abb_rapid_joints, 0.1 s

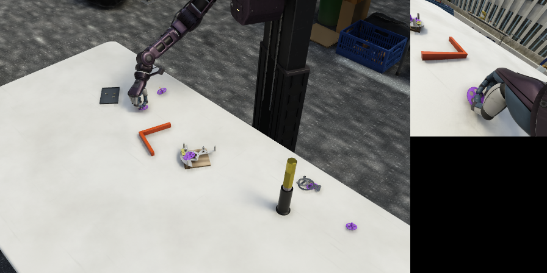R joints 28 20 -47 63 67 -37 -25, 502 -29 14, -9 27 -96, 78 62 10, 0, tips 14 31 90, 16 46 92, 5 37 59, -8 34 52, -18 33 47. Torso joints 770. Base. Camera 730 1447 1164, -24 -71 -66, -95 32 1
MoveAbsJ [28.0,19.8,-46.6,63.5,67.0,-36.9,-25.2], vmax, fine, tool0;
g_MoveTo 0.0;
Set_thumb [14.5,31.2,90.3];
Set_index [15.6,45.9,91.8];
Set_middle [5.5,36.8,58.7];
Set_ring [-8.3,33.8,52.3];
Set_little [-17.9,33.0,47.0];
Set_torso [769.6];
Set_base [0.0,0.0,0.0];

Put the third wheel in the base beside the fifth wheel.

MoveAbsJ [27.0,22.2,-46.2,71.3,59.1,-38.5,-14.5], vmax, fine, tool0;
Set_thumb [14.7,32.2,90.2];
Set_index [15.4,44.4,91.7];
Set_middle [5.3,36.7,59.3];
Set_ring [-8.3,33.9,52.2];
Set_little [-17.7,33.0,47.0];
Set_base [-0.1,0.1,0.0];
